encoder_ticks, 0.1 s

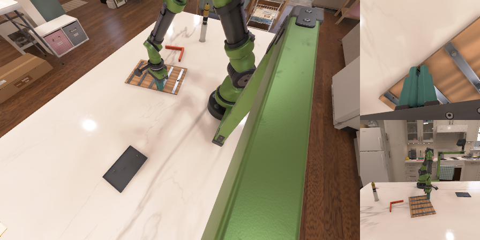R joints -33 27 -27 123 11 41 89, 342 60 25, 1 1 -100, 95 -32 0, 5. Camera 12 442 530, 24 -44 -87, -88 -48 0
1668,2352,1738,3442,2177,2512,3055,5

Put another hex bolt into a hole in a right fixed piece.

1621,2374,1680,3440,2233,2516,3237,3
